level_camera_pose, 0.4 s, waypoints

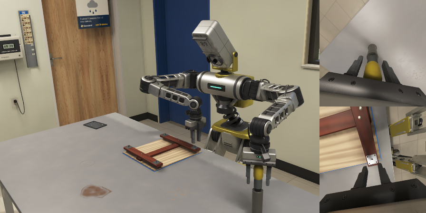R 161 689 1647, 0 100 1, 79 -1 61, 30. L 326 618 1069, -1 100 0, -96 -1 27, 56. Base. Camera 1529, -1 29 96, 100 5 0
R540672662500600501579499561030 L581654517499600500404499527056 B500500500

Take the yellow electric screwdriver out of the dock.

R540672662500600500579500561030 L581654517499600500404499527000
